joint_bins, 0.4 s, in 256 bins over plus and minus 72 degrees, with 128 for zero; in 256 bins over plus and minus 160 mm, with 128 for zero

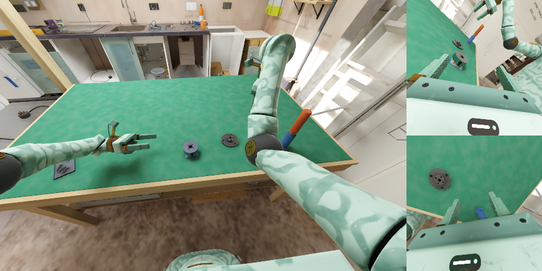R joints 69 -12 21 78 87 147 51, 638 -296 227, 26 -14 -96, 68 -67 29, 64. L joints 83 36 -124 52 -123 -96 105, 555 173 117, 1 -100 0, -87 -1 50, 110. Torso joints 280. Base. Camera 169 -9 553, 67 -7 -74, -11 -99 0

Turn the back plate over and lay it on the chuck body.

122 124 128 114 140 120 133 149 128 128 128 128 128 128 128 254 128 128 128 128
